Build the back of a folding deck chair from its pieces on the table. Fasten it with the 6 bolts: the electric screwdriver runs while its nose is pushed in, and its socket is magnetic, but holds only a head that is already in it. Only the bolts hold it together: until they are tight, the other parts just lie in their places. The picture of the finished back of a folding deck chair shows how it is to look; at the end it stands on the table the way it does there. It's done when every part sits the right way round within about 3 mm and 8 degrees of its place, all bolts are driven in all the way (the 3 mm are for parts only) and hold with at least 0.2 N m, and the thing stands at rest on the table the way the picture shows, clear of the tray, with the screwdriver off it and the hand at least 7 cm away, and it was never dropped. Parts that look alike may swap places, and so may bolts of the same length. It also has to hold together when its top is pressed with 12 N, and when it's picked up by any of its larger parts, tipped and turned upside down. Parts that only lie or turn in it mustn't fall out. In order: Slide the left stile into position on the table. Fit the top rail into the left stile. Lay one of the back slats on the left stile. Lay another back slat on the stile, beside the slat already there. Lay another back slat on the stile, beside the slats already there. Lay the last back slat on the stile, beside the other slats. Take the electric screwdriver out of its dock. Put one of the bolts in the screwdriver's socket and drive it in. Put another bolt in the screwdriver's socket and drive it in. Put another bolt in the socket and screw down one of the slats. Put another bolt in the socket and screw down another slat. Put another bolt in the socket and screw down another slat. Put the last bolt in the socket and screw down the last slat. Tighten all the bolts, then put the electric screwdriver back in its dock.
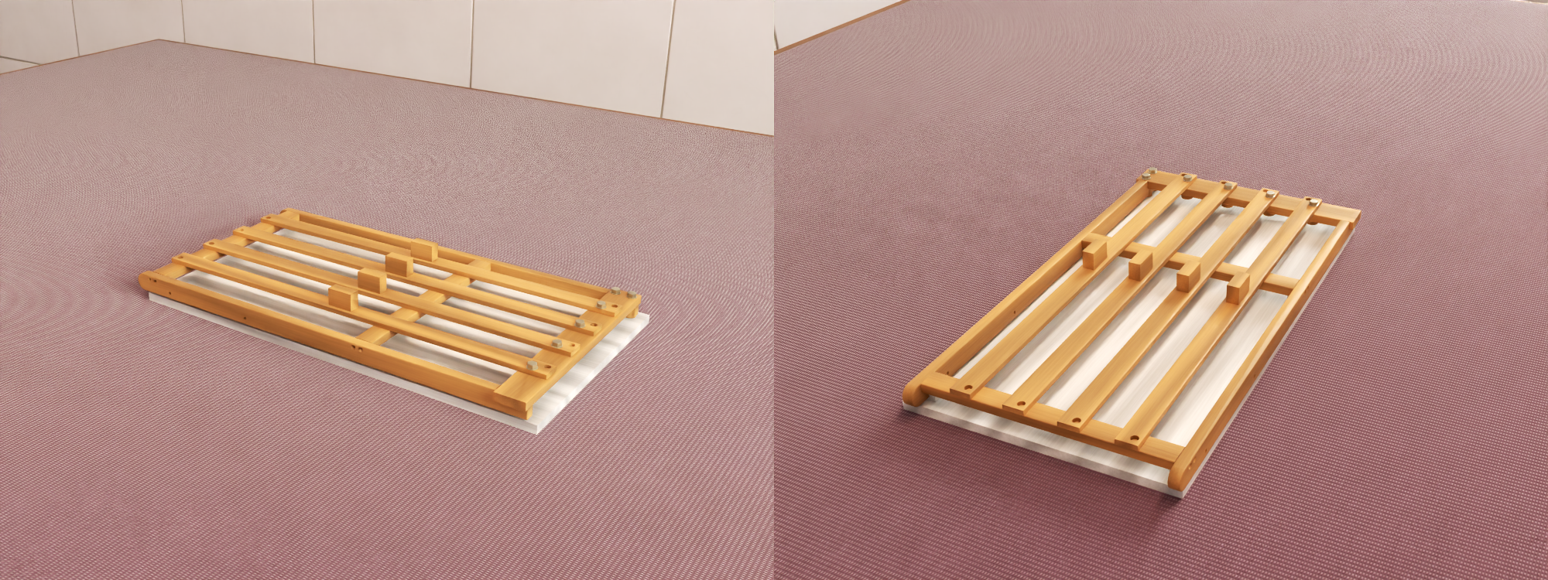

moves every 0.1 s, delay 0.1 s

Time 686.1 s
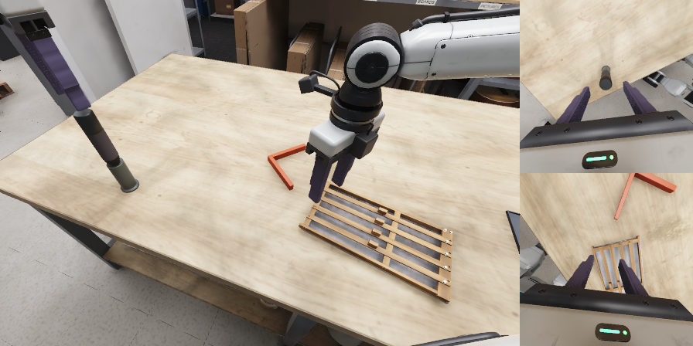C548 R536596328500600500580500560060e605515300 L412559355500600500576500435080e405510283

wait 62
R500499500500500500505
R500495500
R500489500500500500508
R500480500
R500473500500500500506
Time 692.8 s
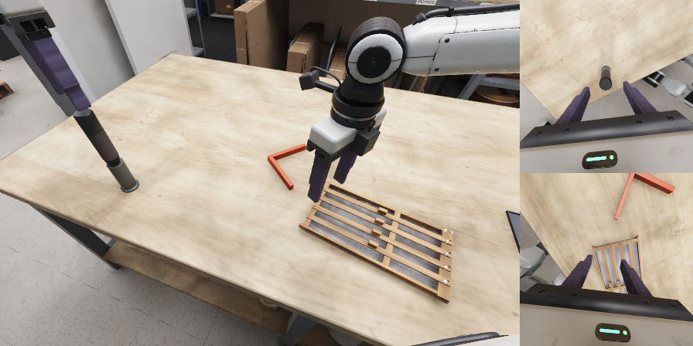C548 R536593328500600500580500560068e605514299 L412559355499600500576500435080e405510283

R499468500
R500469499500500500505e499485495
R500472500
R500478500
R500486500
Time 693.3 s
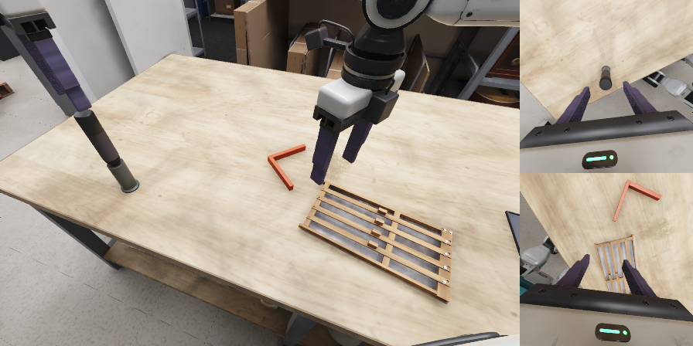C548 R536577328499600501580500560079e605508297 L412559355499600500576500435080e405511283

R500492500
R500497500
R500499500500500500504
hold
hold
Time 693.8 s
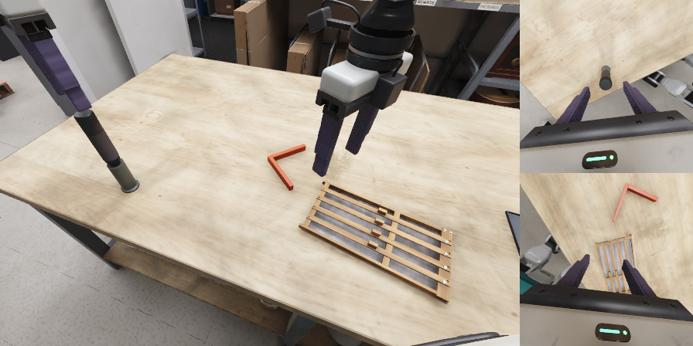C548 R536574328499600501580500560079e605507297 L412559355499600500576500435080e405510283

hold
R500501500500500500497
hold
hold
R500500500500500500507
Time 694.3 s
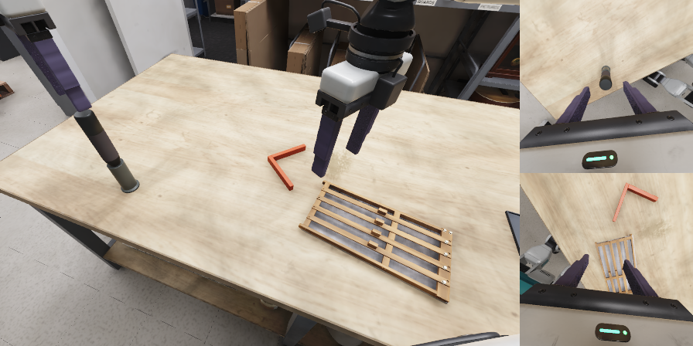C548 R536574328499600501580500560080e605507297 L412559355499600500576500435080e405510283

hold
hold
hold
hold
hold
